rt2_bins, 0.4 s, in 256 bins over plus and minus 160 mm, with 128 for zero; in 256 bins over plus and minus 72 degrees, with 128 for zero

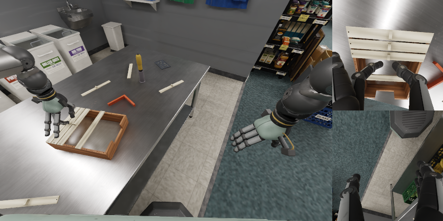R 368 -326 193, 0 0 -100, 0 100 0, 126, tips 0 -75 145, 23 74 147, 0 74 147, -23 74 147. L 517 487 134, 0 0 -100, 98 -17 0, 20, tips 0 20 145, 23 -102 129, 0 -18 146, -23 -102 130. Base. Camera 132 2 641, 66 1 -75, 2 -100 0

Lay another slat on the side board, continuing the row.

0 128 128 128 128 128 128 0 128 128 128 128 128 128 128 128 128 128 128 128 128 128 128 128 128 128 211 128 128 128 128 128 128 128 128 128 128 128 128 127 129 129
